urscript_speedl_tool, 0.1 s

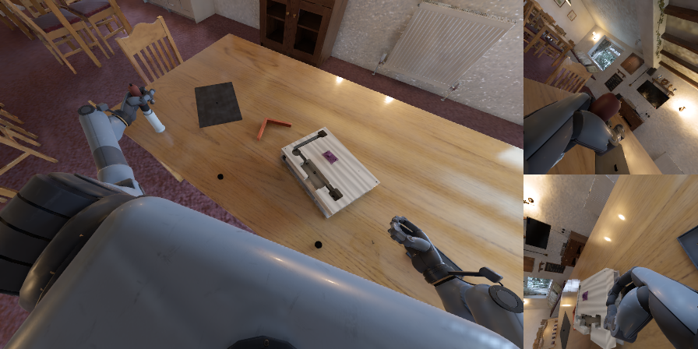R 378 527 122, -75 -1 67, 55 57 62, 0, tips 18 39 107, 24 50 109, 6 43 72, -13 41 64. L -428 479 613, 87 7 48, 48 3 -88, 0, tips 34 -44 117, 24 -39 83, 6 -44 88, -13 -43 95. Base. Head 21 62. Camera 647, 0 88 47, 100 0 0

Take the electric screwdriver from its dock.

speedl(in_tool([0.000, 0.000, 0.000, 0.00, 0.00, 0.00]), a=5) # right
rq_move(255) # right
set_thumb([0.000, 0.000, 0.000]) # right
set_index([0.000, 0.000, 0.000]) # right
set_middle([0.000, 0.000, 0.000]) # right
set_ring([0.000, 0.000, 0.000]) # right
speedl(in_tool([0.000, 0.000, 0.000, 0.00, 0.00, 0.00]), a=5) # left
rq_move(255) # left
set_thumb([-0.001, 0.006, -0.011]) # left
set_index([0.000, 0.000, 0.000]) # left
set_middle([0.000, 0.006, 0.030]) # left
set_ring([0.000, 0.016, 0.033]) # left
set_base([0.000, -0.001, -0.01])
set_head([0.00, 0.00])
